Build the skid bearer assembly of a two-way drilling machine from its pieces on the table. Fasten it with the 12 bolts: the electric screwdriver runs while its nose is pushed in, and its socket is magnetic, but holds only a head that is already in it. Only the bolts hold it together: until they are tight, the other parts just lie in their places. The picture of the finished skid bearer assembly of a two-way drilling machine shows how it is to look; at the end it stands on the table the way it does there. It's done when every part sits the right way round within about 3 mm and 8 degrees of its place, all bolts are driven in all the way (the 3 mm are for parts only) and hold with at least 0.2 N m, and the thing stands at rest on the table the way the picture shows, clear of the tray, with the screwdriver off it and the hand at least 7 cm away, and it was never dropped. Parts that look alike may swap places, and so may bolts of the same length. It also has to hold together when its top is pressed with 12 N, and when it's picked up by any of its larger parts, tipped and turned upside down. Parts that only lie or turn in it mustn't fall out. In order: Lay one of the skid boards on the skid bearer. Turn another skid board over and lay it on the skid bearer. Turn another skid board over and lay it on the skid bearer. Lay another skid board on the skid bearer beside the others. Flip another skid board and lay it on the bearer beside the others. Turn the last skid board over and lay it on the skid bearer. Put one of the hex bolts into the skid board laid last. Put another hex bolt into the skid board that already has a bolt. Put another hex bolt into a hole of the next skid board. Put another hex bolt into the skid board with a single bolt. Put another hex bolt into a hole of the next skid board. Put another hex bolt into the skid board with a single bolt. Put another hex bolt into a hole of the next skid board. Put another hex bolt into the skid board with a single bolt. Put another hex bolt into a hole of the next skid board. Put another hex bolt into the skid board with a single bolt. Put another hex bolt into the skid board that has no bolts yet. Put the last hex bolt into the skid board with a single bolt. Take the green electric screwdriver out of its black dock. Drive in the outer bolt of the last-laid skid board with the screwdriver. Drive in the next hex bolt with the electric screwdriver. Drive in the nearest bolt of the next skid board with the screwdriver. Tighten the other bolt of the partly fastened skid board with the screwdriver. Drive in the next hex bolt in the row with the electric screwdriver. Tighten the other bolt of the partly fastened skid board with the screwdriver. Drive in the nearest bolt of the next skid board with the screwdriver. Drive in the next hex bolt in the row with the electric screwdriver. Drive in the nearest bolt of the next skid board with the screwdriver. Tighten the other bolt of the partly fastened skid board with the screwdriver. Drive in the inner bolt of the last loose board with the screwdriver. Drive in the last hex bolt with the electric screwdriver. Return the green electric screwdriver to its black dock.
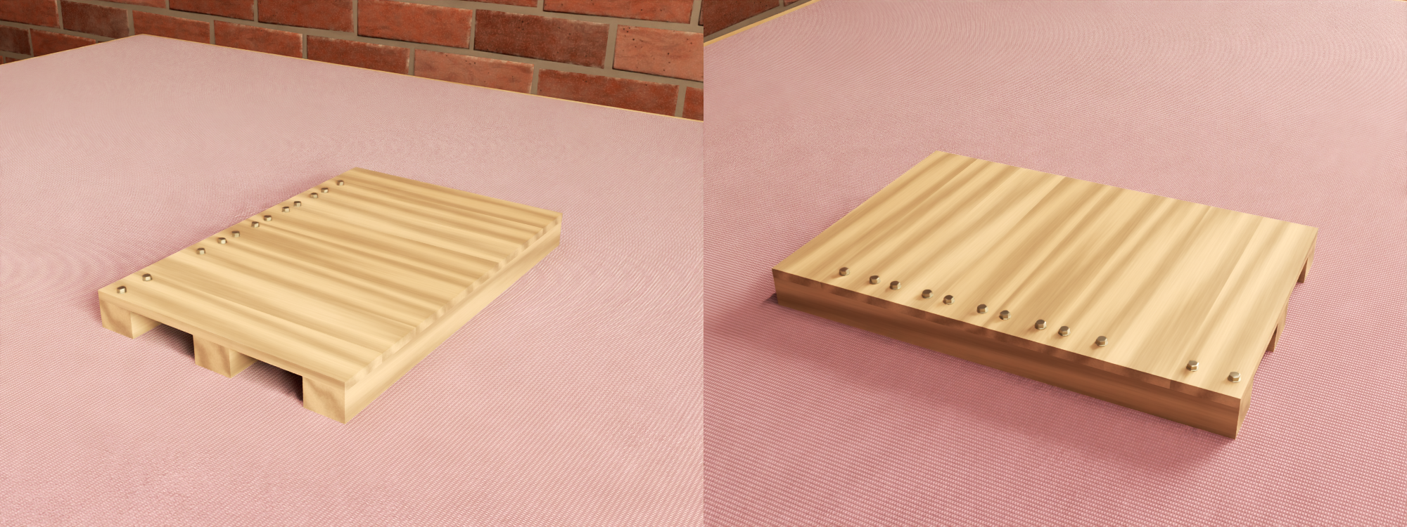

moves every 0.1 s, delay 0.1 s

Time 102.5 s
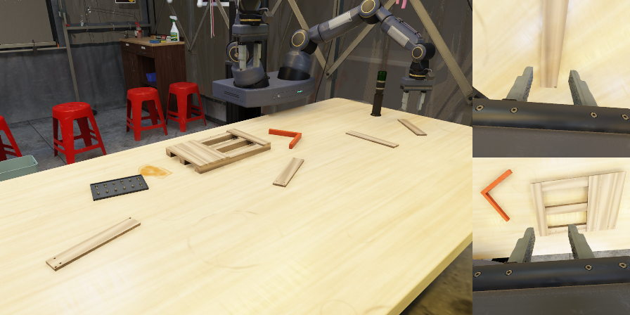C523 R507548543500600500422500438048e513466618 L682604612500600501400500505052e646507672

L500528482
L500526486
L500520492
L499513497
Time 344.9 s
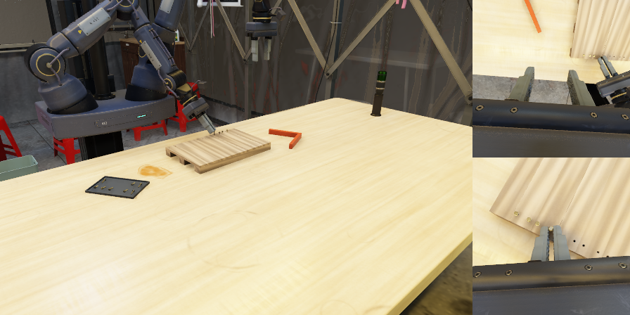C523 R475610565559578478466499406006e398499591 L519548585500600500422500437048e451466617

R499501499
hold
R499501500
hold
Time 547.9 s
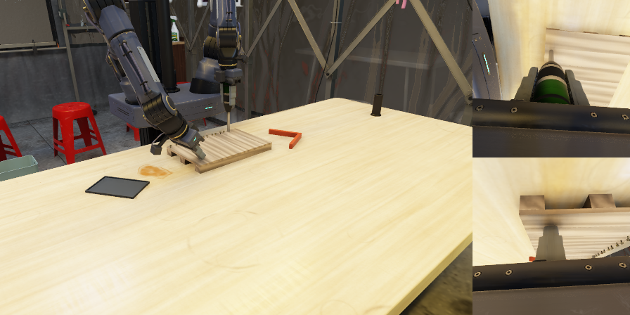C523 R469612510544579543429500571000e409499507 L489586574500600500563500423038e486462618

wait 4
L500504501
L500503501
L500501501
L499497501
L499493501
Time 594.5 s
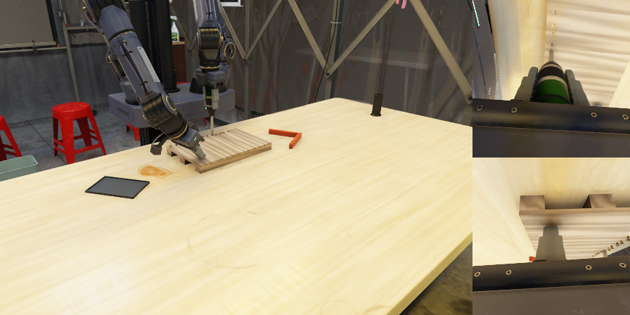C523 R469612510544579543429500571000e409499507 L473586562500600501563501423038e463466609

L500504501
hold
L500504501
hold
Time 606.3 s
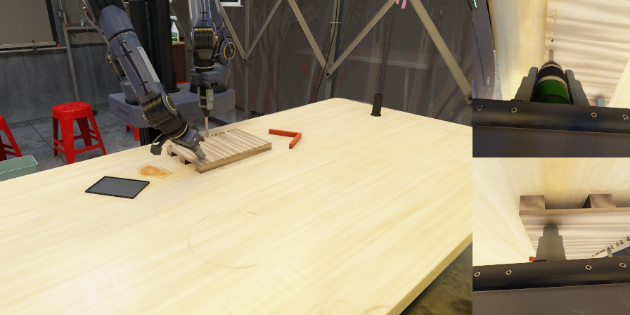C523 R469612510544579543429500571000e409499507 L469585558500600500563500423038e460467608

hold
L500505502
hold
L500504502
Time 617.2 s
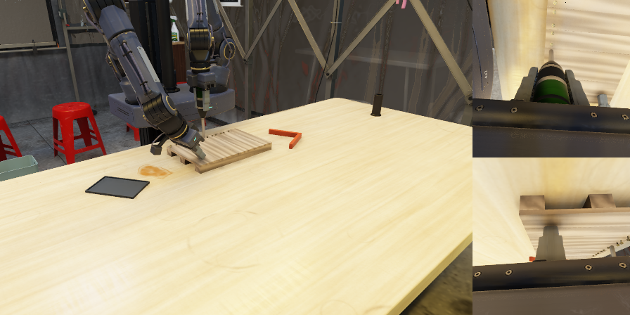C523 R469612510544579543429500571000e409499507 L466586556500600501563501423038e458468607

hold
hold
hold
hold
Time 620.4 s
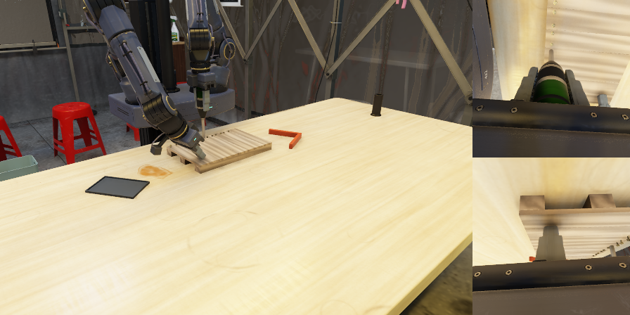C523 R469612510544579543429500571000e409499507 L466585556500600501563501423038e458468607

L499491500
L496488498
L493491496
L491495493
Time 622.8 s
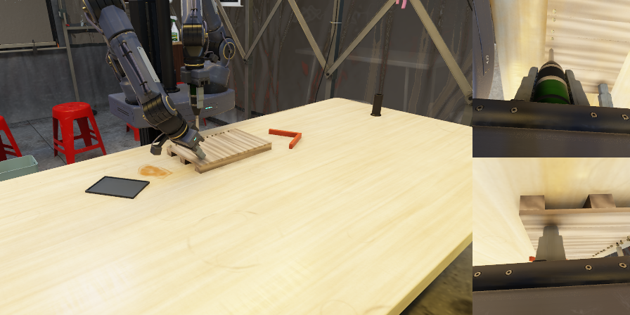C523 R469612510544579543429500571000e409499507 L461582552500600500563500423038e456468608

hold
hold
hold
L500499502
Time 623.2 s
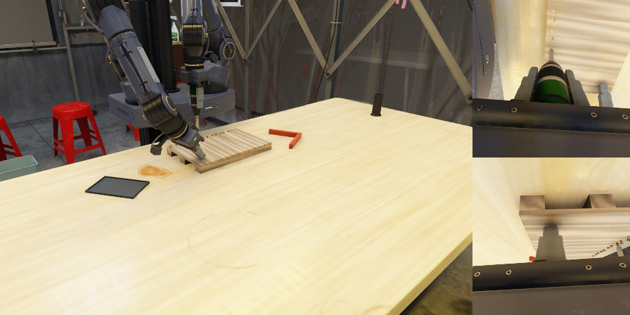C523 R469612510544579543429500571000e409499507 L461582552500600500563500423038e456468608

L501500502
L501500502
hold
hold
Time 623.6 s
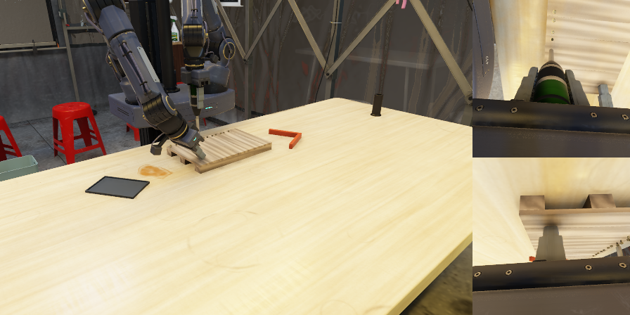C523 R469612510544579543429500571000e409499507 L461583552500600500563500423038e456468608

hold
hold
hold
hold
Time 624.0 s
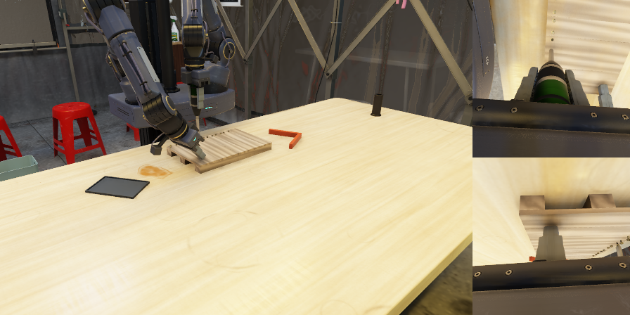C523 R469612510544579543429500571000e409499507 L461583552500600500563500423038e456468608

hold
hold
hold
hold
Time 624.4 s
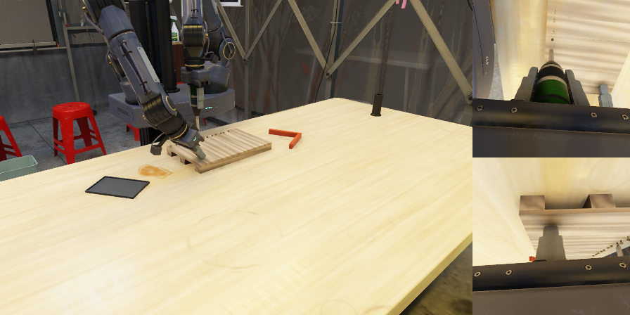C523 R469612510544579543429500571000e409499507 L461583552500600500563500423038e456468608

L500499501
L500502501
L501504501
L501506502
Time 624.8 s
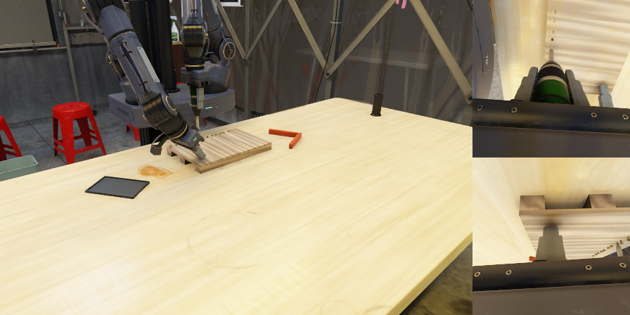C523 R469612510544579543429500571000e409499507 L461583552500600500563500423038e456468607

L500506502
L500504501500500500500
L500504501
hold
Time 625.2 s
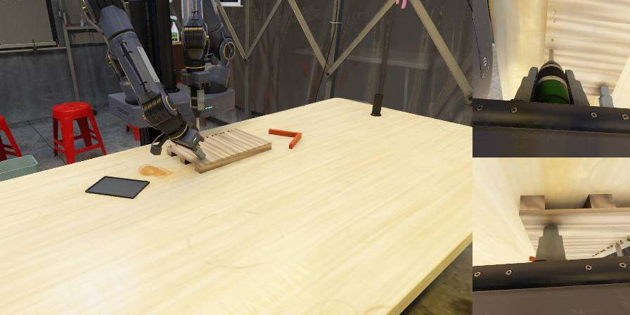C523 R469612510544579543429500571000e409499507 L461584552500600500563500423038e456469606

L500504502
hold
L500504502
hold
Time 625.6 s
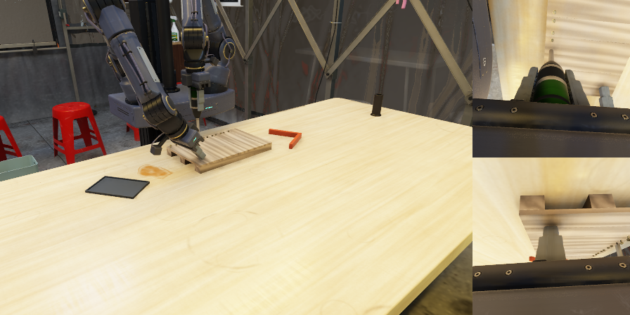C523 R469612510544579543429500571000e409499507 L461585552500600500563500423038e456469606

L500505502
hold
hold
hold
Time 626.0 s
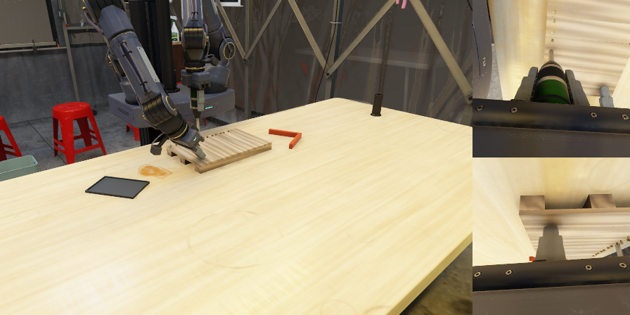C523 R469612510544579543429500571000e409499507 L461585552500600500563500423038e456469606

hold
hold
hold
L500505502
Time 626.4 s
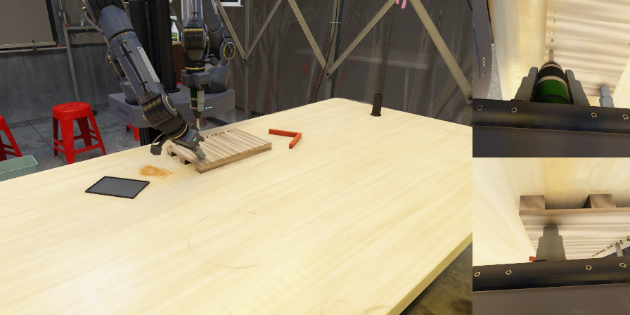C523 R469612510544579543429500571000e409499507 L461585552500600500563500423038e456469606

hold
hold
hold
hold
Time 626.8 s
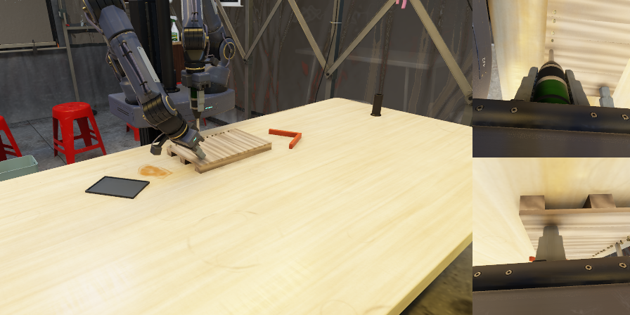C523 R469612510544579543429500571000e409499507 L461585552499600500563500423038e456469605

L500505502
hold
hold
hold
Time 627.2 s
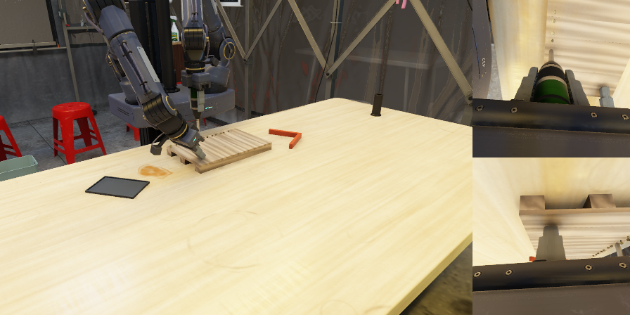C523 R469612510544579543429500571000e409499507 L461585552499600500563500423038e456469605

hold
L500505502
hold
hold
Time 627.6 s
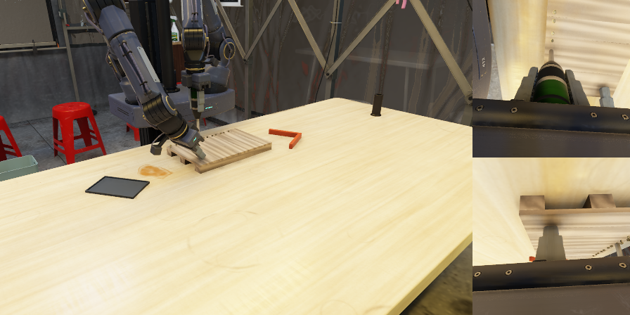C523 R469612510544579543429500571000e409499507 L461585552499600500563500423038e456469605

hold
L500505502
hold
hold
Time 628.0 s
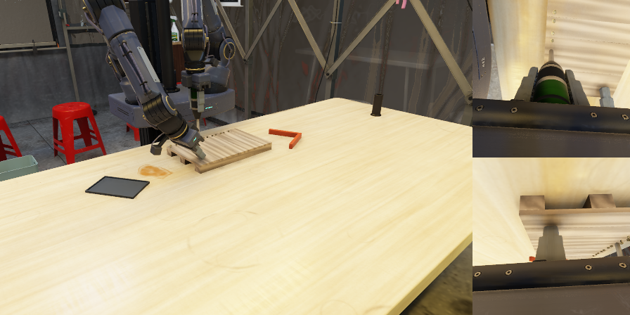C523 R469612510544579543429500571000e409499507 L461585552499600500563500423038e456469605

hold
L500505502
hold
hold
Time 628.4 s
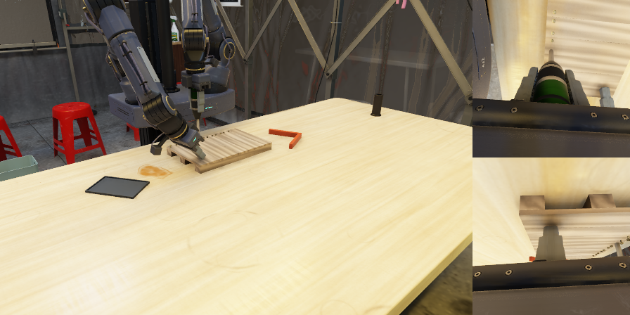C523 R469612510544579543429500571000e409499507 L461586552499600500563500423038e455470605

hold
hold
L500505502
hold
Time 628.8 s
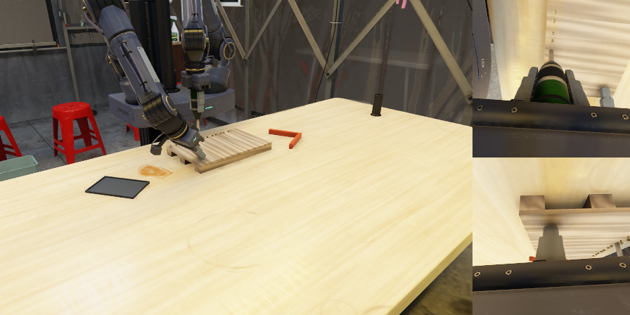C523 R469612510544579543429500571000e409499507 L461586552500600500563500423038e455470605

hold
hold
hold
hold
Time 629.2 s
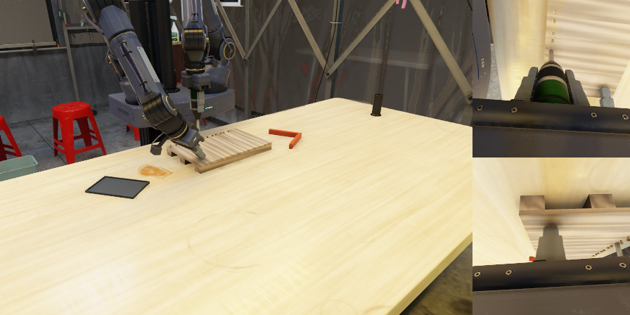C523 R469612510544579543429500571000e409499507 L461586552500600500564500423038e455470605

hold
hold
hold
hold
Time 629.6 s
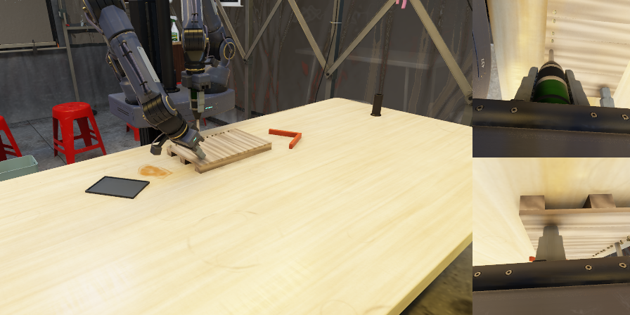C523 R469612510544579543429500571000e409499507 L461586552500600500563500423038e455470605

hold
hold
hold
hold
hold
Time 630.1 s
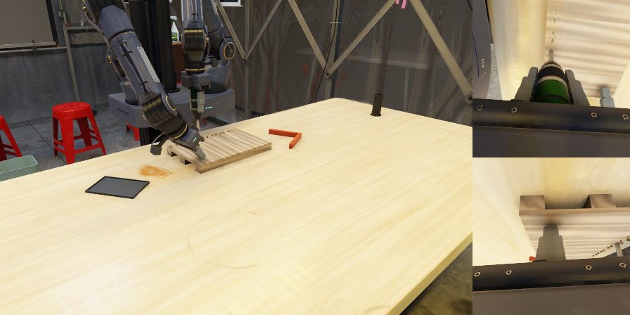C523 R469612510544579543429500571000e409499507 L461586552500600500563500423038e455470605

hold
hold
hold
hold
hold
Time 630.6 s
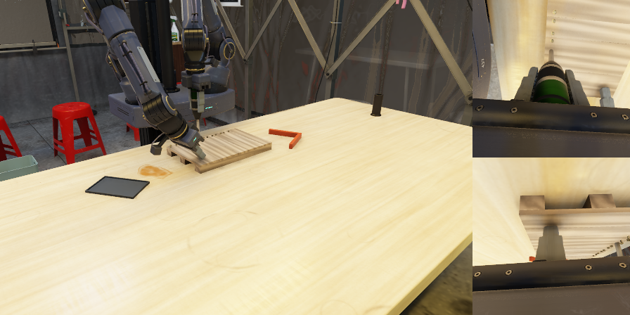C523 R469612510544579543429500571000e409499507 L461586552500600500563500423038e455470605

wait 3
L500504502
L500502502
L500498502
L499494502
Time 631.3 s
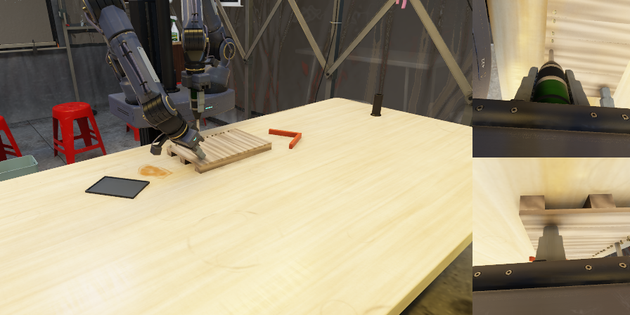C523 R469612509544579543429500571000e409499507 L461586552499600500563500423038e456470605

L498491501
L497489499
L495490497
L494496495
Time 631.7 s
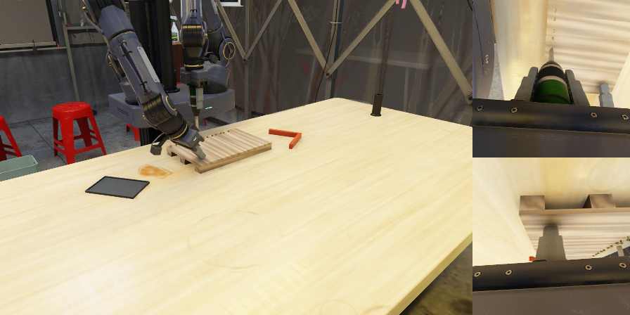C523 R469612509544579543429500571000e409499507 L460582552500600500563500423038e455469607

R499503501 L494499495
L496501497
hold
hold
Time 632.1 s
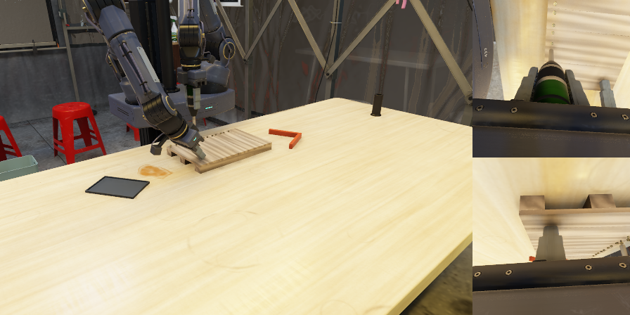C523 R469612509544579543429500571000e409499507 L458582550500600500563500423038e454469606

R499502501
hold
hold
hold
hold
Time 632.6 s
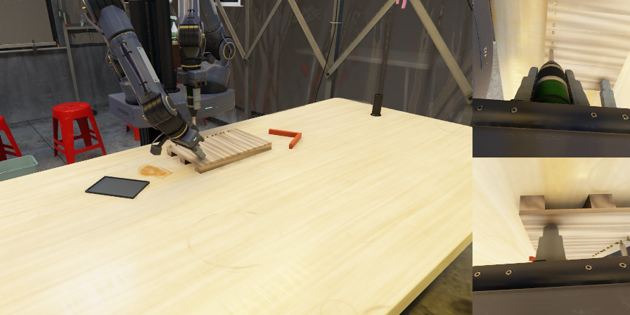C523 R469612509544579543429500571000e409499507 L458582550500600500563500423038e454469606

hold
hold
hold
hold
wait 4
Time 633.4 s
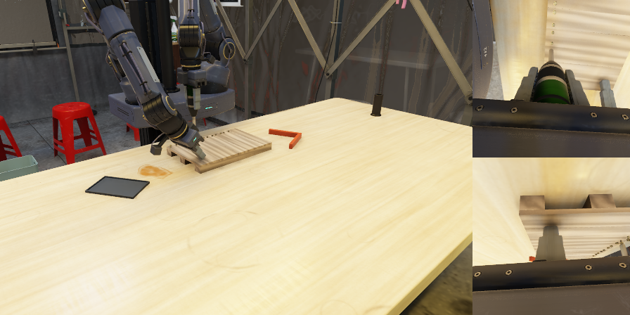C523 R469612509544579543429500571000e409499507 L458583550500600500563500423038e454469606

hold
hold
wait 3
L500499501
L500502501
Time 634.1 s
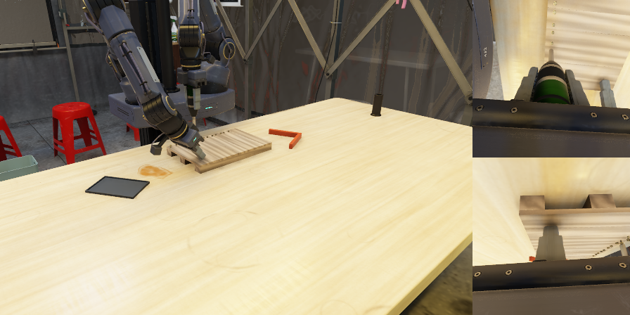C523 R469612509544579543429500571000e409499507 L458583550500600500563500423038e454469606

L500504501
L500506501
L500507501
hold
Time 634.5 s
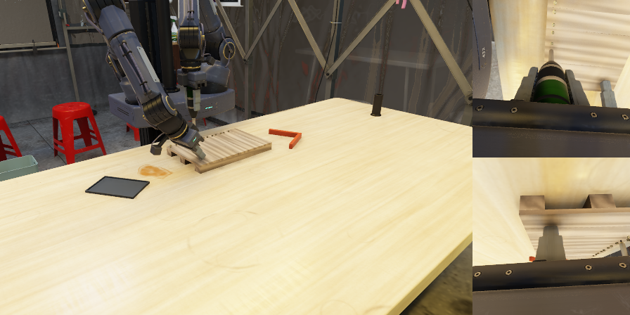C523 R469612509544579543429500571000e409499507 L458584550500600500563500423038e454470605

hold
hold
R499503501 L500505501
hold
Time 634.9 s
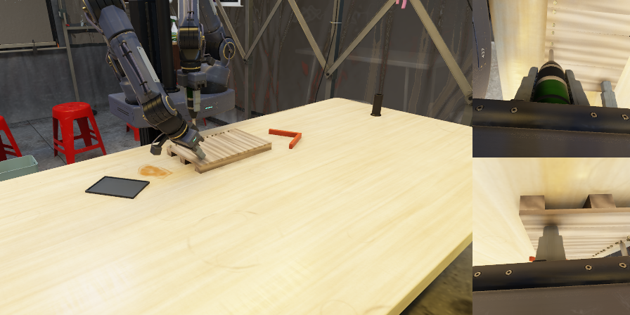C523 R469612509544579543429500571000e409499507 L458584549500600501563501423038e454470605

R499502501
hold
L500504502
hold
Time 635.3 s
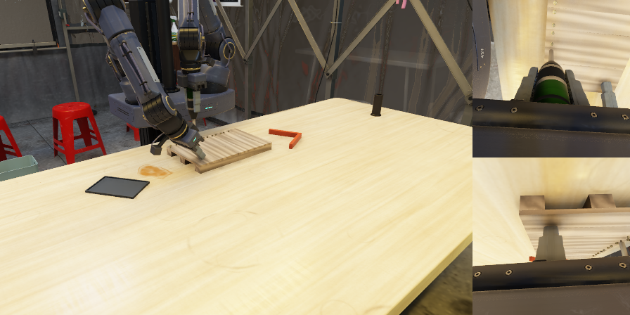C523 R469612509544579543429500571000e409499507 L458585549500600501563501423038e454471604

hold
L500504501
L500505501
hold
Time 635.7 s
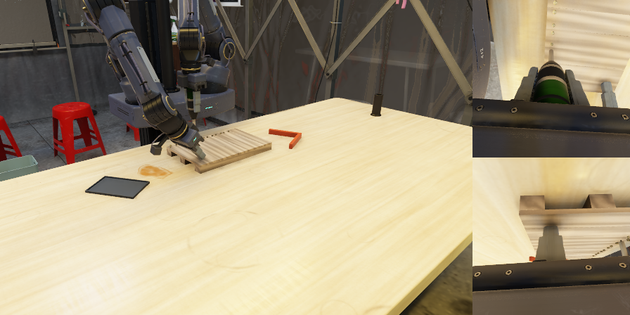C523 R469612509544579543429500571000e409499507 L458585549500600501563501423038e454471604

hold
hold
hold
hold
